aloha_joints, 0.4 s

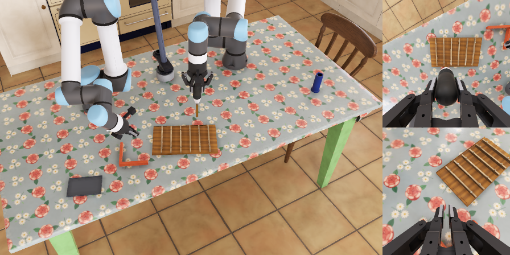R joints -22 1 123 98 67 37, 447 -329 883, -22 51 -83, 90 43 2, 10. L joints 34 16 77 94 90 10, 496 -35 1076, 2 -2 -100, -41 -91 1, 36. Camera 1603 -564 2151, -62 28 -73, 42 91 -1
[0.590, 0.279, 1.339, 1.646, 1.564, 0.173, 0.42, -0.379, 0.018, 2.153, 1.719, 1.167, 0.649, 0.11]

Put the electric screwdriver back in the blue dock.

[0.441, 0.105, 1.538, 1.666, 1.566, 0.025, 0.32, -0.278, -0.008, 2.051, 1.739, 1.462, 0.305, 0.11]
